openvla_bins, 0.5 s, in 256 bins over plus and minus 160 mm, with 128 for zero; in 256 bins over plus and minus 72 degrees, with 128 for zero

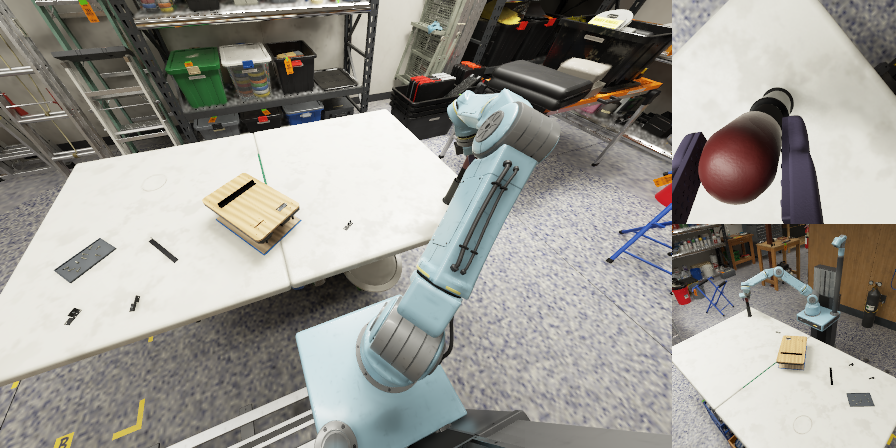R 470 -209 775, 46 65 60, -18 73 -66, 46. Base. Camera 681, 0 -62 -78

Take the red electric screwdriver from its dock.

128 128 128 128 128 128 91 128 128 128
